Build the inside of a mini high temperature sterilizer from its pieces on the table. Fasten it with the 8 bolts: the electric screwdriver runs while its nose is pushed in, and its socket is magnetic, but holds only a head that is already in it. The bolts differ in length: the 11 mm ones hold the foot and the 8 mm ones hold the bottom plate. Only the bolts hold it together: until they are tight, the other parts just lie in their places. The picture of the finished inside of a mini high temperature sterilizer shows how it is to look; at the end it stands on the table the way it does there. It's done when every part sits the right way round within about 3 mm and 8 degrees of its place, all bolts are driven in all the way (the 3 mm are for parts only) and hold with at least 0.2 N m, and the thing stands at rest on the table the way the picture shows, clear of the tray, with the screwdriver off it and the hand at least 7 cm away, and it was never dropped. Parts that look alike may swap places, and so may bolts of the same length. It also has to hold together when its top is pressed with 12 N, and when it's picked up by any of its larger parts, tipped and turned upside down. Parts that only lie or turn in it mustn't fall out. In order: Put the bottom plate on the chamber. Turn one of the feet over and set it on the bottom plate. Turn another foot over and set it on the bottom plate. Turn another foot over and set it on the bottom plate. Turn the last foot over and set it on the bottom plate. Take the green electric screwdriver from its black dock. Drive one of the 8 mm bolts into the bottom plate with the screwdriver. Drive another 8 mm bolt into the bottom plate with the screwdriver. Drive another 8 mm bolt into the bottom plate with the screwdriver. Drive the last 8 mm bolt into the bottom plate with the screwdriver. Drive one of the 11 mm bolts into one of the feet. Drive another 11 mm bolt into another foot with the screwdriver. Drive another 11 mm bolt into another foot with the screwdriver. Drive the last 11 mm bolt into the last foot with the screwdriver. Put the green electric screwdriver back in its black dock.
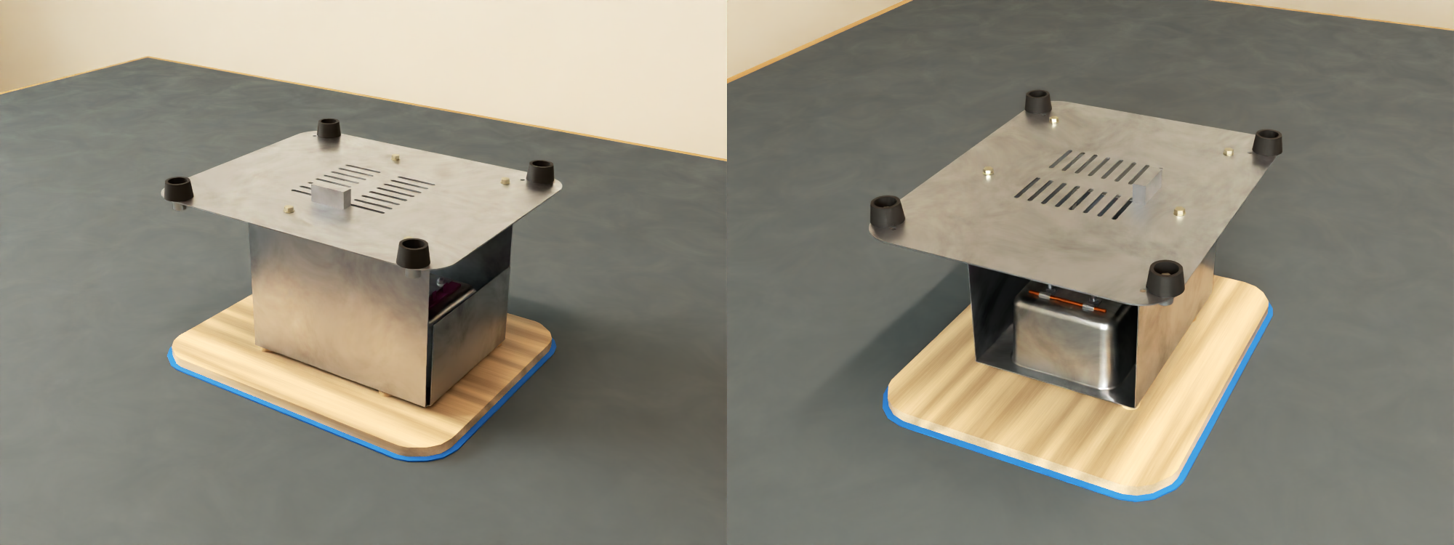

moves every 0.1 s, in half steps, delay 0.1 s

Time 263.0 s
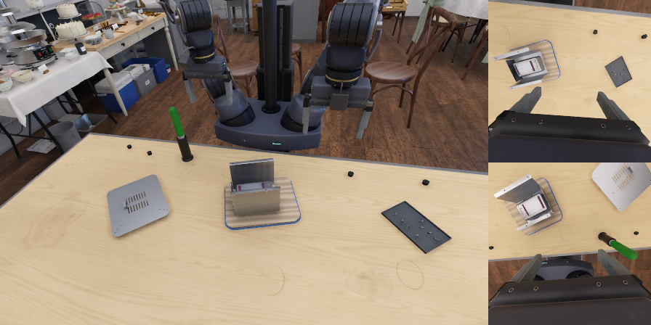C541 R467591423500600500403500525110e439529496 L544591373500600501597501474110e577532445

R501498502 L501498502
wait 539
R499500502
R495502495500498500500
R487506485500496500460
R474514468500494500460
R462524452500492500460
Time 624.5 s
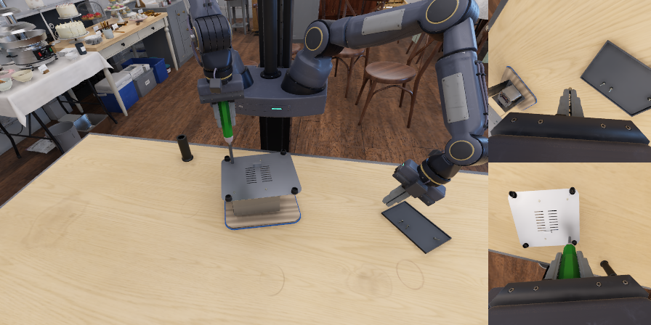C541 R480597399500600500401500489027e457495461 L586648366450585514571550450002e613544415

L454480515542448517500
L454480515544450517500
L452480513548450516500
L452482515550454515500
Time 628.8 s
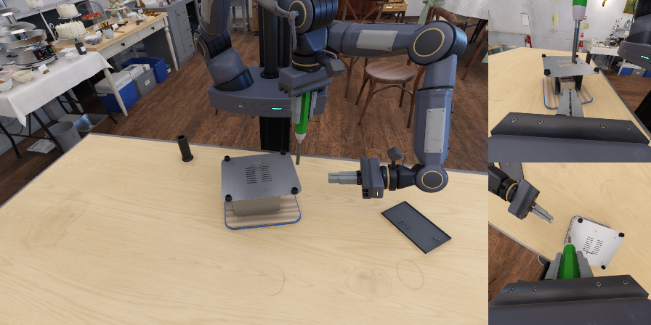C541 R534586381499600500413500450027e488513443 L549632376405519525525500597002e608556407

R589498469498480499500
R573498478500484500500
R553496488500488500500
R526494495
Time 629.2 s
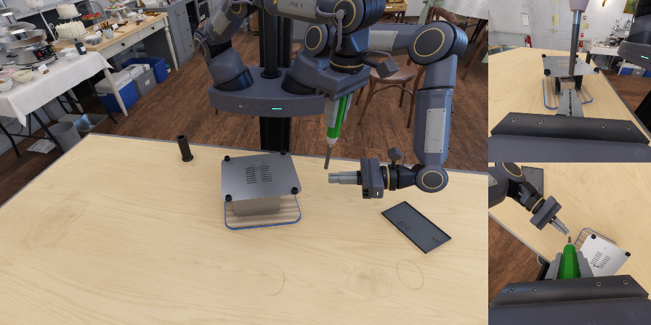C541 R550586375499600500420499440027e501528438 L549632376405519525525500597002e608556407

R507494502498498499500
R499496502
hold
hold
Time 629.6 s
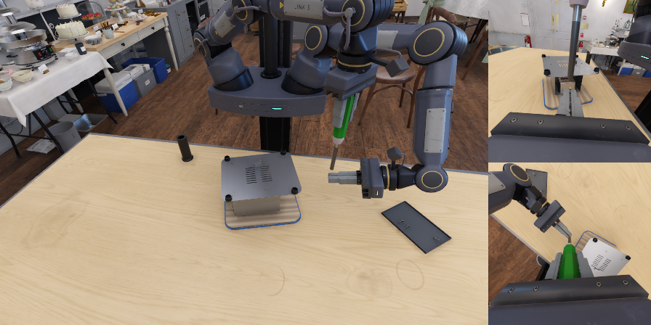C541 R550586375499600500420499439027e502529438 L549632376405519525525500597002e608556407

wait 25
R497498505
R496508507
R494518510
R494522508
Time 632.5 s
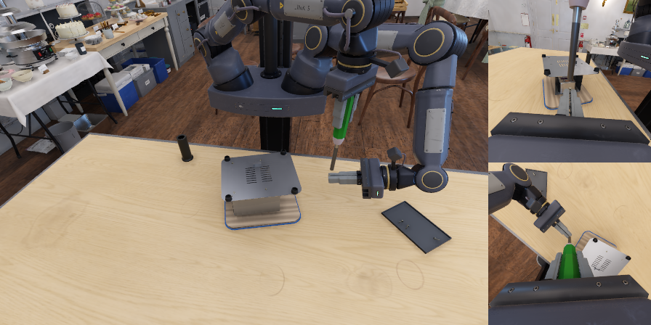C541 R550587375499600500420499439027e501528438 L549632376405519525525500597002e608556407

R495518505
R497514505
R499508502
R498504501
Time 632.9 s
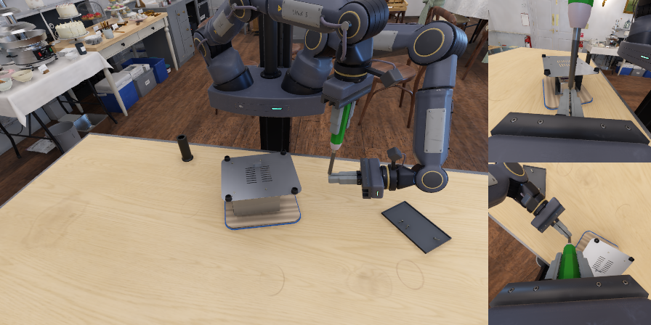C541 R550591376499600499420499439027e501528438 L549632376405519525525500597002e608556407

hold
R499498502499500498500
R501498504
R502498508
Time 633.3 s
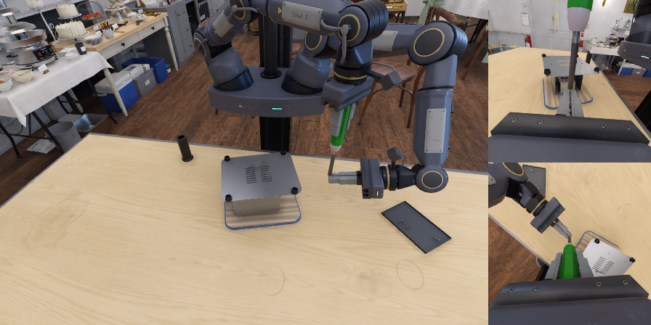C541 R550592376500600500420500440027e501528437 L549632376405519525525500597002e608556407

R500500508
R496498507
R495498504501504498500
R496498501502526499500
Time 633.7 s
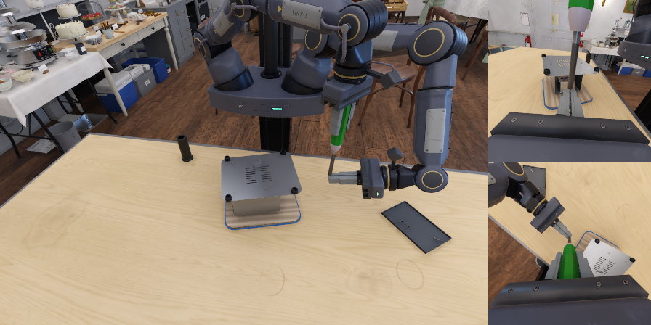C541 R550592376500600499420499440027e500527438 L549632376405519525525500597002e608556407

R498500501502554499500
R499500502500572500500
R497500503500576500500
R497500505500576500500
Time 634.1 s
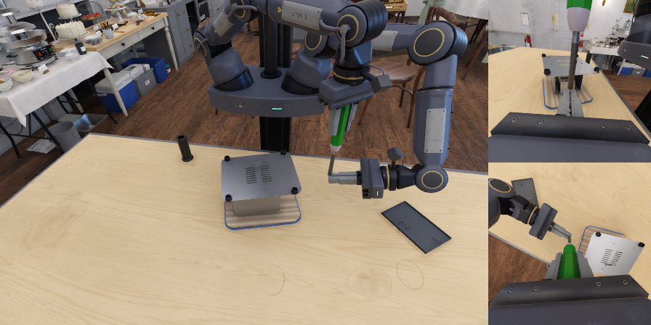C541 R550592376500600500403500475027e502528438 L549632376405519525525500597002e608556407

R497500505500574500500
R497498505500576500500
R497496503500570500500
R497498503500522500500
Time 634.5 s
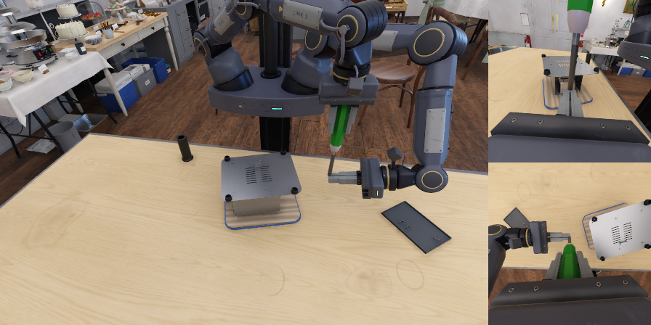C541 R549592376499600500404500528027e503527439 L549632376405519525525500597001e608556407

R499498504500464500500
R499498504500432500500
R499498504500428500500
R499498502500450500500
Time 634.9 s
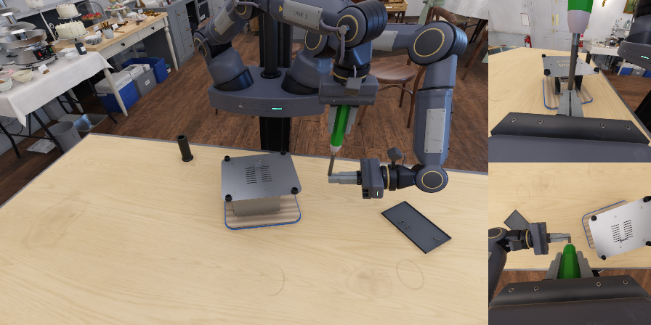C541 R549592376499600499400499498027e502527439 L549632376405519525525500597001e608556407

hold
hold
R499498504499500498500
hold
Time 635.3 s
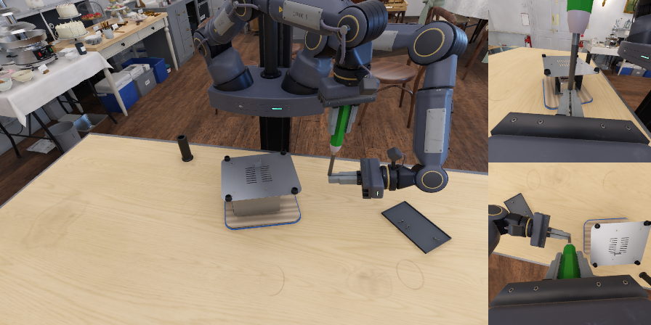C541 R550592376499600499401499489027e502527439 L549632376405519525525500597002e608556407

hold
R499498502
hold
hold
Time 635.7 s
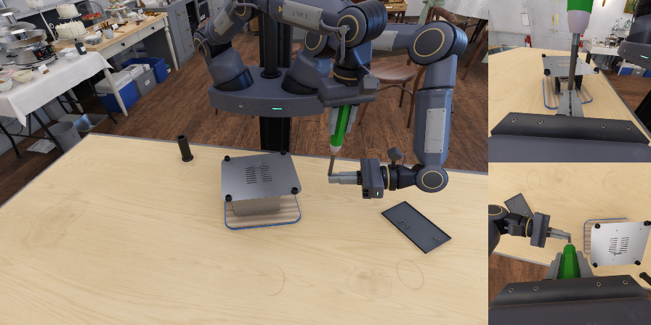C541 R549592376499600499401499489027e502527439 L549632376405519525525500597002e608556407

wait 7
L499498502500500500515
L499498502500500500506
hold
R499492502
R497484503500500500500
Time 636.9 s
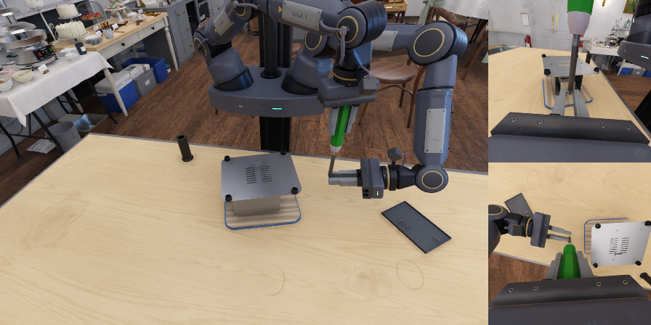C541 R550592376500600499401500489027e502527439 L549632376405519525525500597010e608556407

R497476505 L499498502500500500497
R497470505
R497468505 L499498502500500500505
R497474503
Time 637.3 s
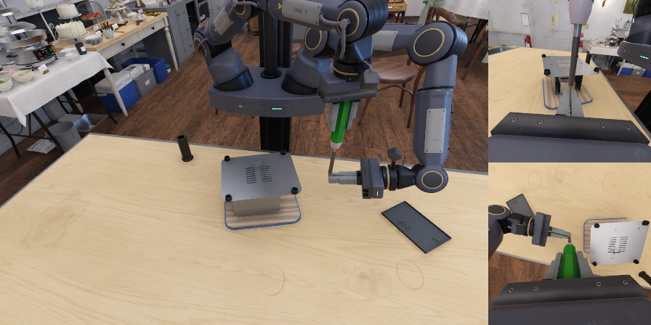C541 R549588376500600499401500489027e502527439 L549632376405519525525499597002e608556407

hold
hold
hold
R497496503
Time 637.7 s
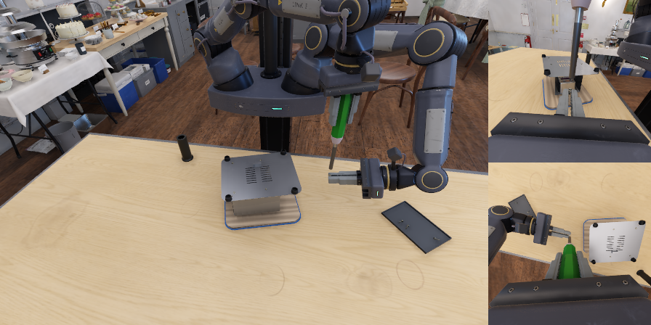C541 R549586376500600500401500489027e502526439 L549632376405519525525499597004e608557407

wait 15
L499498502500500500495
hold
hold
hold
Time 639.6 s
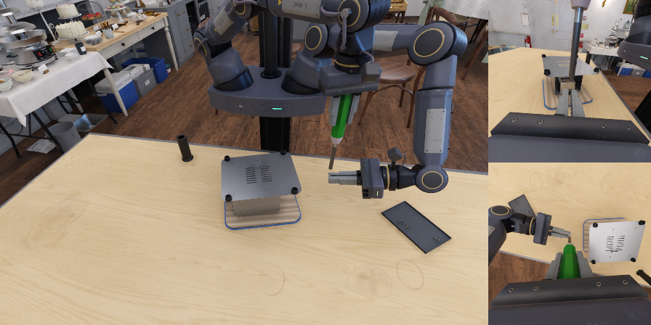C541 R549586376500600500401500489027e502526439 L549632376405519525525499597004e608557407

hold
hold
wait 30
L499498502499500502500
L499500502500500508500
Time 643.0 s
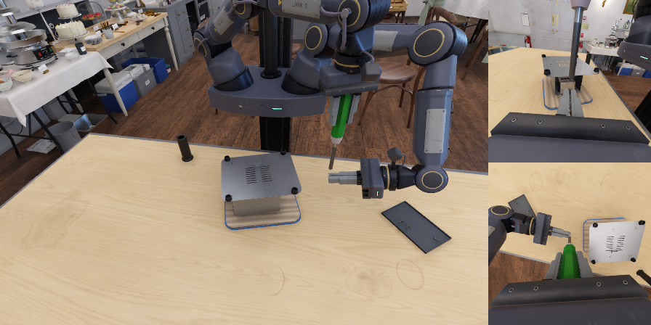C541 R549586376500600500401500489027e502526439 L549632376405518525525500597002e608557407

L497500503504498515500
L497498503506500521500
L497498503506500521500
L497498503505500517500
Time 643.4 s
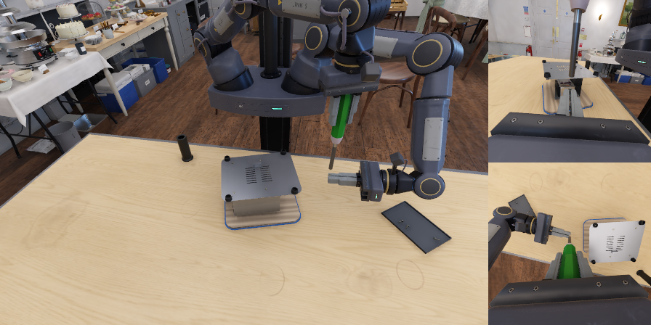C541 R549586376500600499401500489027e502526439 L549632376403505525525500597002e609565407

L497496503503500510500
L497496503501500504500
L499498502
hold
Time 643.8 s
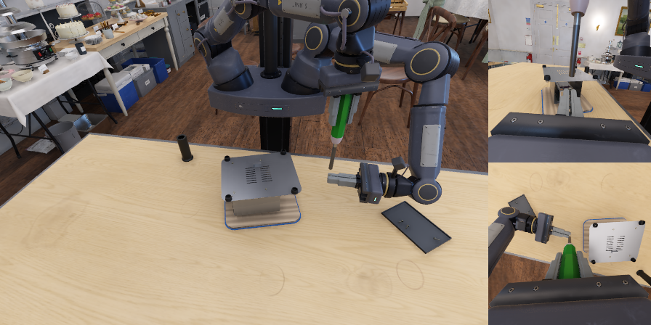C541 R549586376500600500401500489027e502526439 L548632376403500525525499597002e609567407

hold
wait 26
R499504504
R499514504
R499522502
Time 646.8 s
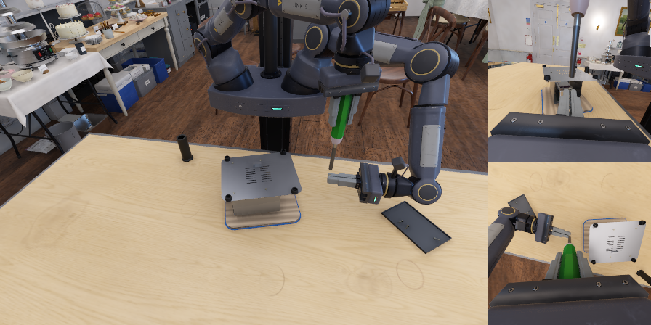C541 R549587376500600500401500489027e502527439 L548632376403500525525499597002e609568407

R499520502
R499516504
R499510504
R499506502500508500500
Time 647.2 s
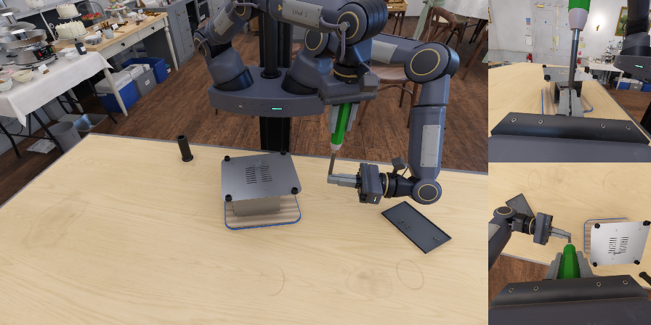C541 R550591376500600499401500489027e502527439 L548632376403500525525499597002e609568407

R498502501500522500500
R499500502500534500500
R501498504500538500500
R500498506500538500500
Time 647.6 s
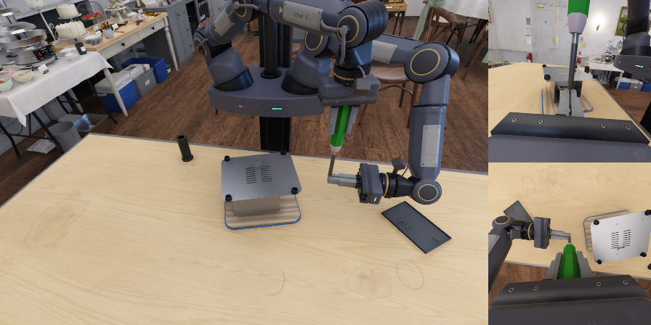C541 R550592375499600500400499510027e503528439 L548632376403500525525499597001e609568407

R498498509499536498500
R496496507499538498500
R495494505500538500500
R496496501502514499500 L499498502
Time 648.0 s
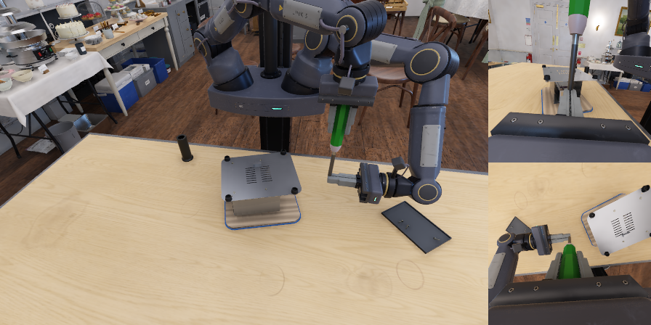C541 R549592376499600499407500536027e503527440 L548632376403500525525500597001e609568407

R498496501500470500500
R499496502500436500500
R499496502500426500500
R499498502500424500500
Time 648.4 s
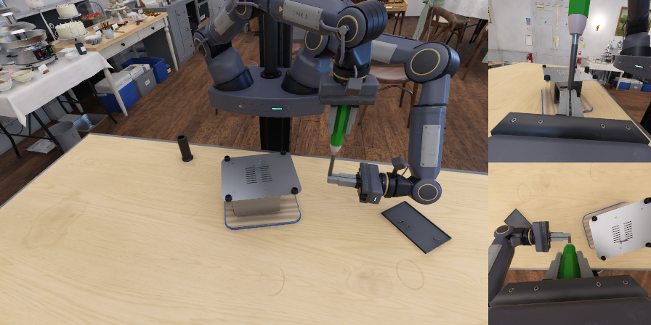C541 R550592376500600500400500496027e502527439 L548632376403500525525499597001e609567407

R499498502500426500500
R499498502500424500500
R499498502500426500500
hold
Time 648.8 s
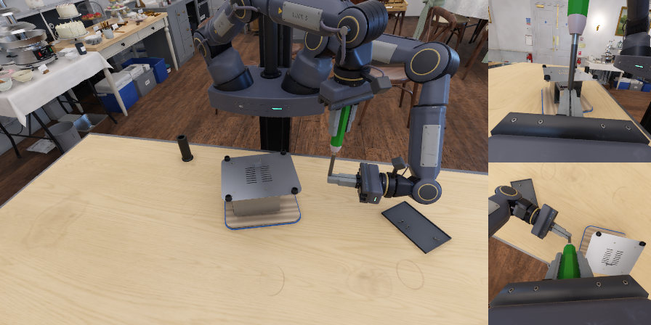C541 R550592375500600500415500447027e501528438 L548632376403500525525499597001e609567407

R497498503498514499500
R497498503498558499500
R497498503498574501500
R499498502498560501500
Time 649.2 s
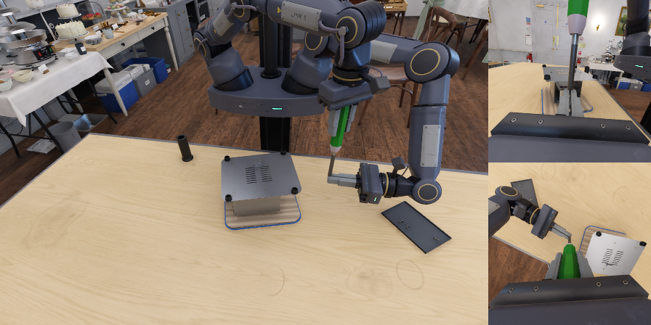C541 R549592376500600500403500476027e502528438 L548632376403500525525499597001e609567407

R499498502500530500500
hold
hold
R499498502498500501500
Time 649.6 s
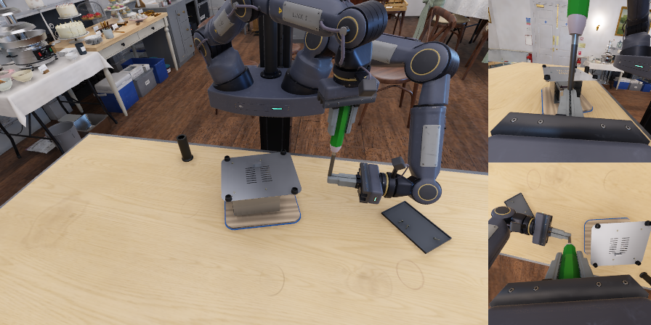C541 R550592375500600500401500489027e502528438 L548632376403500525525499597001e609567407

hold
hold
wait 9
L499498502498500501514
L499498502498500501506
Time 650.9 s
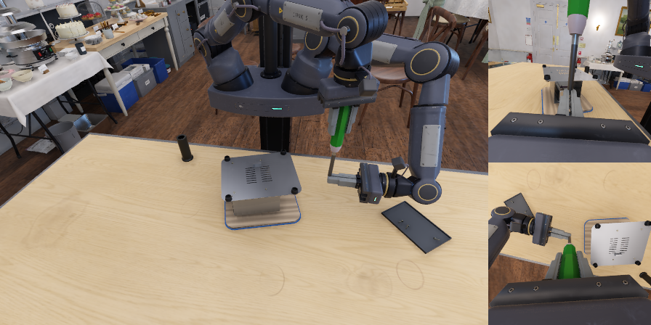C541 R550592375499600500401499489027e502528438 L548632376403500525525499597002e609567407

R499496502
R497492503
R499484504
R499474504
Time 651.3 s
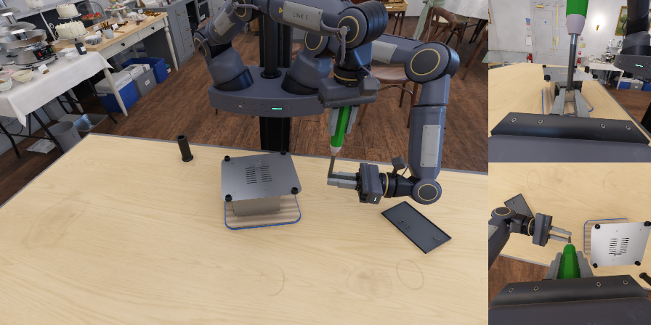C541 R549592375499600499401499489027e502528439 L548632376403500525525500597006e609568407

R499470504
R499470504
R497476505
hold
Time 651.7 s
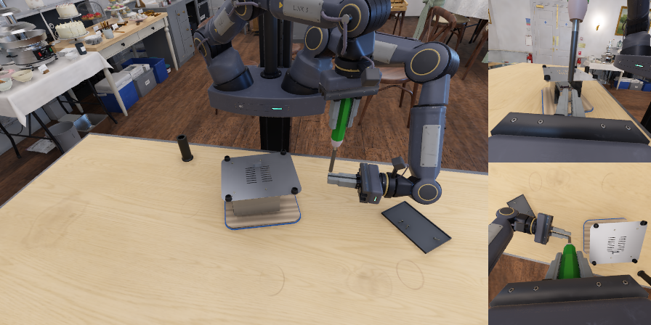C541 R550587375499600499401499489027e502527439 L548632376403500525525500597005e609568407

R499494502
hold
hold
hold
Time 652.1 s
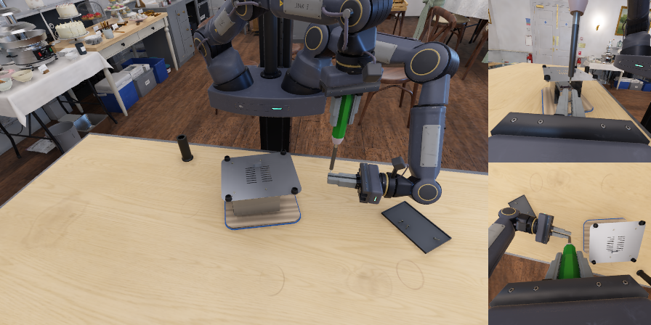C541 R550586375499600499401499489027e503527439 L548632376403500525525500597005e609568407

hold
hold
hold
hold
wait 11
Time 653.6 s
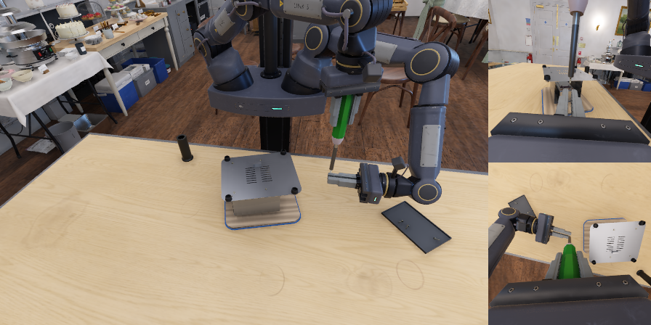C541 R550586375499600499401499489027e503527439 L548632376403500525525500597005e609568407

hold
hold
hold
hold
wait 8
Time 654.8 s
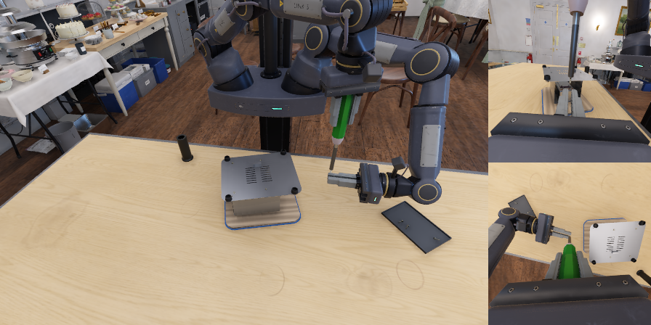C541 R550586375499600499401499489027e503527439 L548632376403500525525500597005e609568407

hold
hold
hold
hold
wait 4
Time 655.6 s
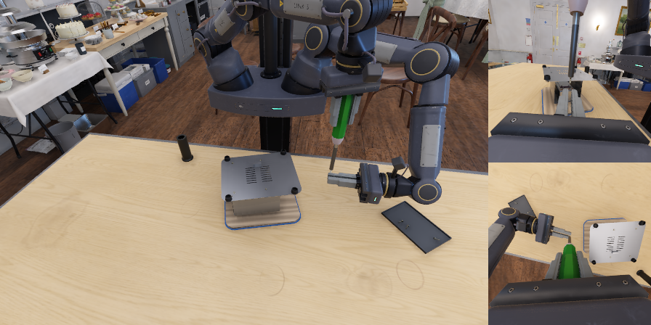C541 R550586375499600499401499489027e503527439 L548632376403500525525500597005e609568407

hold
hold
hold
hold
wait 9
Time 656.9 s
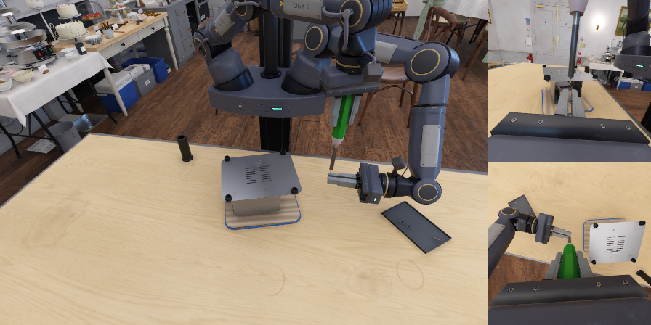C541 R550586375499600499401499489027e503527439 L548632376403500525525500597005e609568407

hold
R492498502 L502496501500500500504
R482498501 L508496500
R463498496 L520496497496500499500
R443496491 L530498496486500495500
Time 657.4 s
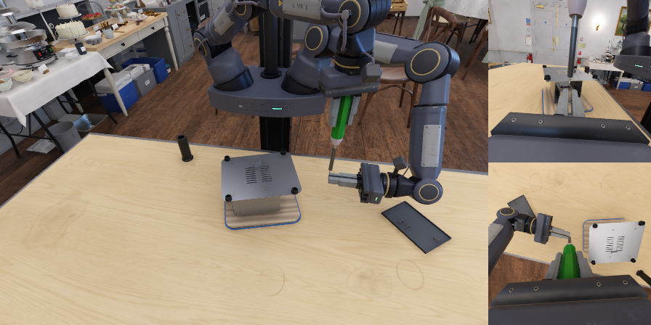C541 R548586375499600499401499489027e500525439 L550632376403500525525500597005e609568407

R423496486 L537502492475500490500
R405496487 L540506487459502486500
R396498485 L541512482448504483500
R398500483 L537516484441506481500
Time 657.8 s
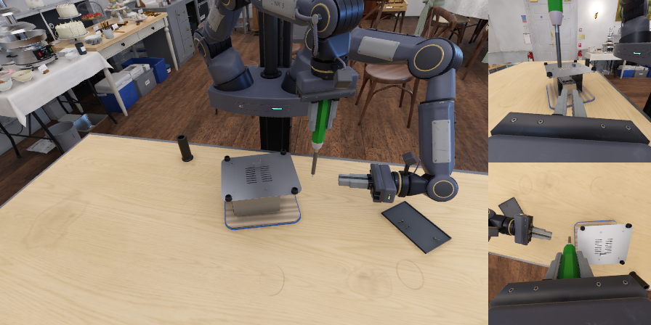C541 R531586372500600499401500489027e489518439 L557633373404512525527519594009e612564409

R402500482 L537518484436508480500
R404498483 L537516484436512480500
R402496484500500500500 L537516484438516478500
R401496486 L539518483437518476500
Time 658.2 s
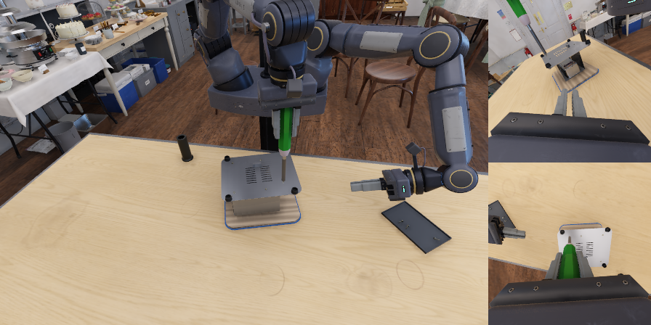C541 R511587367500600499401500489027e477514438 L566637369409536520538554575009e613557411

R401498486 L539518483439522475500
R402498484 L539518485441524475500
R406500484 L539516483443528474500
R415502486 L541516482445530474500
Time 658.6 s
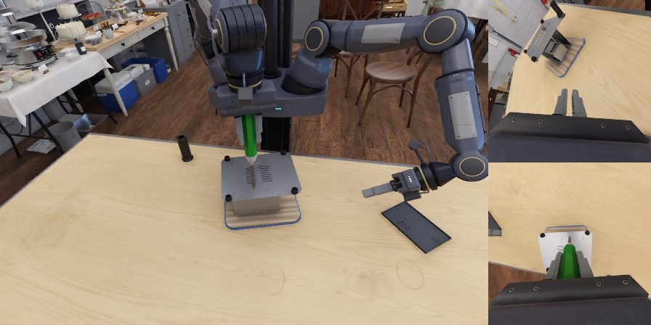C541 R491587363500600499401500489027e467513438 L574641365420558513558571540009e614550413

R435500489 L542514480446532471500
R455498494 L543514482448534471500
R475496499 L542512480450538470500
L541514482454540469500
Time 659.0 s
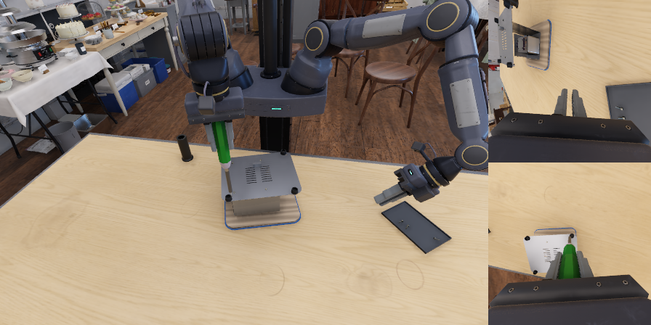C541 R479588361500600500401500489027e462514437 L582645361435576505576565498009e615545415

L542512480455542467500
L541514482459542466500
L544512479461544463500
L542512480463546463500
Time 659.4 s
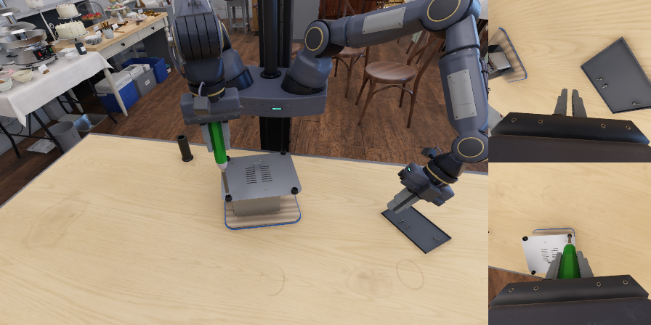C541 R479588361500600500401500489027e462514437 L591648357455589496581539457009e613540416

L541512482467544463500
L534516487474538468500
L526518491480528474500
L517522495487520483500
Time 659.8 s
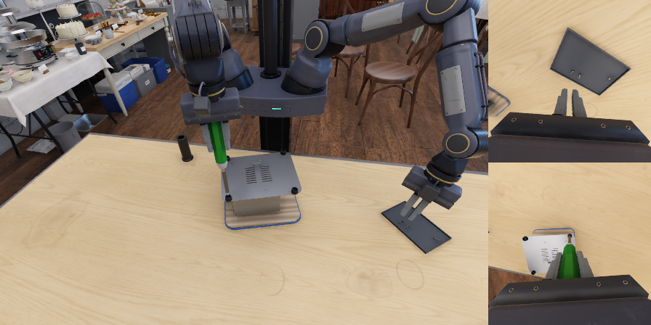C541 R479588361500600500401500489027e462514437 L599651353475596486570508429009e612538416

L508518498493510491500
L502514499497504497500
L501508502
hold
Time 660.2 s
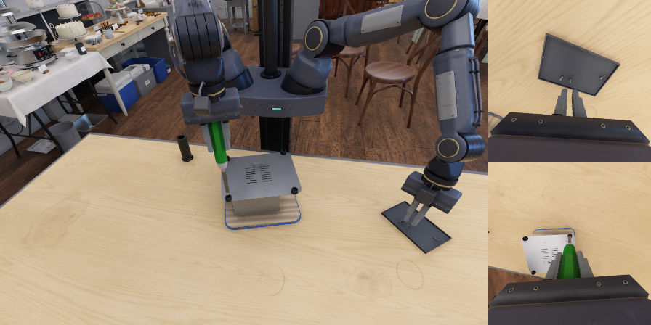C541 R479588361500600500401500489027e462514437 L601655352479596483565500424009e612540415

hold
hold
hold
hold
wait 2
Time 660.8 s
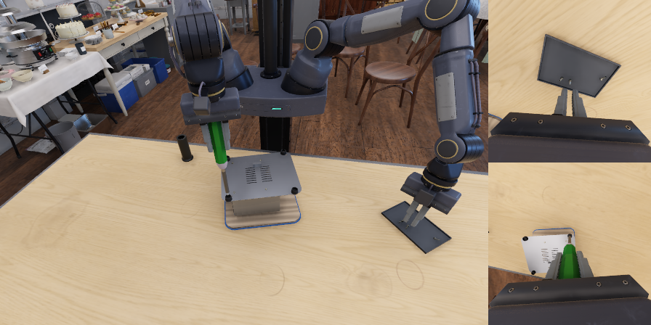C541 R479588361500600500401500489027e462514437 L601656352479596483565501424009e612540415

hold
hold
hold
hold
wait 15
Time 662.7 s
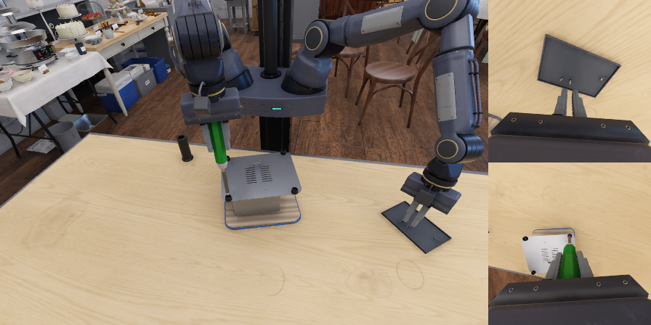C541 R479588361500600500401500489027e462514437 L601656352479596483565501424009e612540415

hold
hold
hold
hold
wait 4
